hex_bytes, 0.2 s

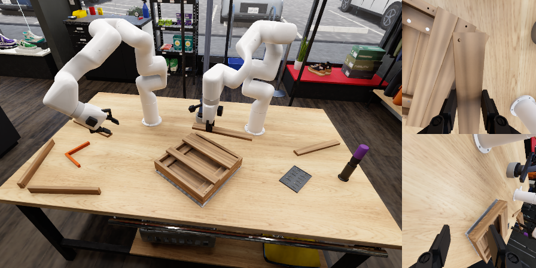R -422 622 822, 61 73 29, 66 -68 32, 56. L 62 621 846, 3 99 12, 28 -13 95, 37. Camera 807, 2 63 78, 100 -3 0

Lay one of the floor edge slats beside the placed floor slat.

A066F97C191387C7625E18148DF8948D97B0ADCFFD
